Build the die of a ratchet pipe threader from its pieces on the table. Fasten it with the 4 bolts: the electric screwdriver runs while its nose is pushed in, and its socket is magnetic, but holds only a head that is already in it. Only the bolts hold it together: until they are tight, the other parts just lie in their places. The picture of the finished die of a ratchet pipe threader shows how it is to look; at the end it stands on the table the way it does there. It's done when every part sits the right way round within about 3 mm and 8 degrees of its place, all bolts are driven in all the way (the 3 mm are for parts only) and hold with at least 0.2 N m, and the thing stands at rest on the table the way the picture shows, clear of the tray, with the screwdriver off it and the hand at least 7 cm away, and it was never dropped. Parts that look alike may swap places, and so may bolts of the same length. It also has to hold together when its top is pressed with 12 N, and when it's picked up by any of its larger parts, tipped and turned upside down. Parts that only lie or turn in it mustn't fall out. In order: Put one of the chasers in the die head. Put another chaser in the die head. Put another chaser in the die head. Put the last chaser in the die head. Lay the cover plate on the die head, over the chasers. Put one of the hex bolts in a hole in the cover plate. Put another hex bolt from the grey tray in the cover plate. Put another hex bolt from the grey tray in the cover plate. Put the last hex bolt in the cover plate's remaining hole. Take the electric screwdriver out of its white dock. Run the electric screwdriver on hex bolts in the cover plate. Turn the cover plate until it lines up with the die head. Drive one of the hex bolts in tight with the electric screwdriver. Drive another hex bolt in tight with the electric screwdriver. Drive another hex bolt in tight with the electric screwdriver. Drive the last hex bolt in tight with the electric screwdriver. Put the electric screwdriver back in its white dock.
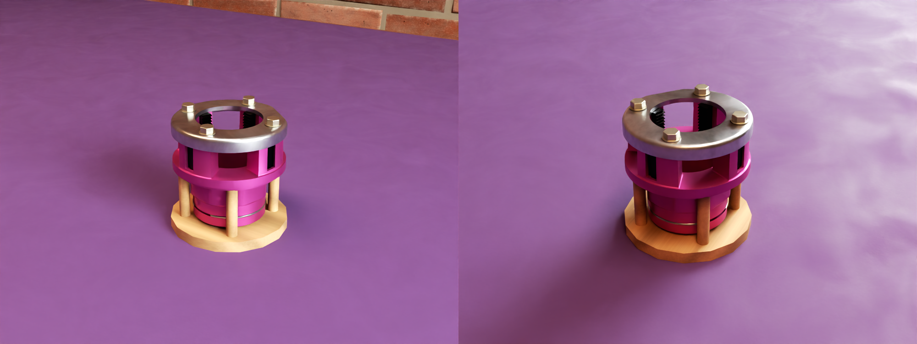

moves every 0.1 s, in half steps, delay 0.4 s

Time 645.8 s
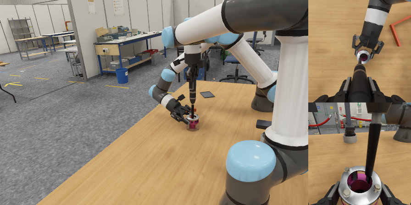C523 R542638501567541438432500427067 L542587494500600502549499587032

hold
hold
hold
hold
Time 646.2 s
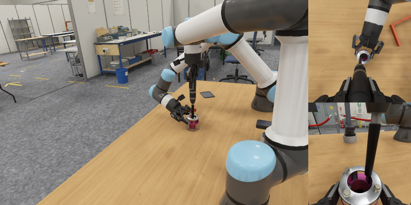C523 R542638501567541438432500427067 L542587495499600502549499587032

L499508496
hold
hold
hold
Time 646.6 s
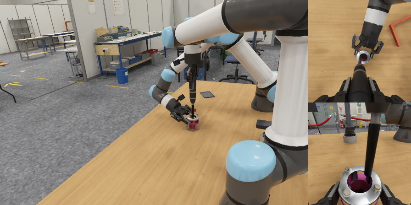C523 R542638501567541438432500427067 L542586495500600502549498587032

hold
hold
hold
hold
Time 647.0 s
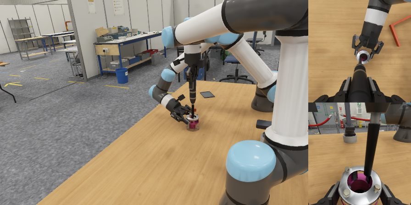C523 R542638501567541438432500427067 L542586495500600502549498587032

hold
hold
hold
hold
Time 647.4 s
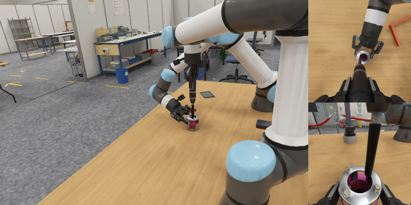C523 R542638501567541438432500427067 L542586495500600502549498587032

hold
hold
L501510496
hold
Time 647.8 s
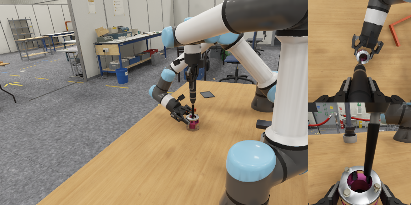C523 R542638501567541438432499427067 L542586495500600502549498587032

L501508496
hold
L501510496
hold
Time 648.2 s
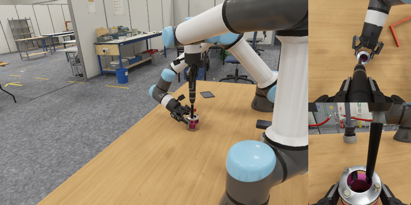C523 R542638501567541438432499427067 L542586495499600503549498587032

hold
hold
hold
hold
